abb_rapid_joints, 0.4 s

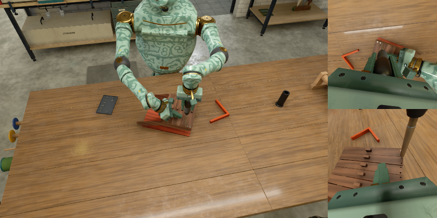R joints 86 0 -80 45 -83 72 -90, 597 127 92, -13 76 -64, 98 17 1, 0. L joints 104 16 -70 53 130 -136 -95, 651 163 232, 0 0 -100, -4 -100 0, 34. Torso joints 228. Base. Camera 1370 120 1068, -64 -6 -77, -10 99 0
T_ROB_R: MoveAbsJ [86.1,-0.3,-79.6,44.9,-82.7,71.5,-90.0], vmax, fine, tool0;
T_ROB_R: g_MoveTo 0.0;
T_ROB_L: MoveAbsJ [104.3,16.0,-70.0,53.1,129.8,-136.3,-95.4], vmax, fine, tool0;
T_ROB_L: g_MoveTo 34.0;
Set_torso [228.0];
Set_base [0.0,0.0,0.0];

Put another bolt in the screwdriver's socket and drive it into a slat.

T_ROB_R: MoveAbsJ [85.9,-0.6,-79.6,44.2,-82.6,71.6,-90.6], vmax, fine, tool0;
T_ROB_R: g_MoveTo 3.3;
T_ROB_L: MoveAbsJ [104.1,15.7,-69.7,52.5,129.1,-136.0,-96.0], vmax, fine, tool0;
T_ROB_L: g_MoveTo 0.0;
Set_base [0.0,-0.1,0.0];
